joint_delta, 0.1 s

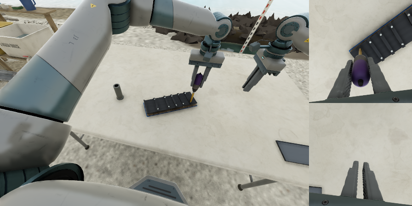R joints 88 45 -76 91 -91 103 -45, 651 -313 939, -1 0 -100, 100 1 -1, 11. L joints 109 2 -109 79 111 -76 72, 628 -79 932, 2 0 -100, -1 100 0, 33. Torso joints 614. Base. Head 14 50. Camera 131 17 1334, 62 16 -77, 24 -97 0

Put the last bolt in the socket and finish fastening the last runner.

L501502499506498501504467 B500500500 E499500
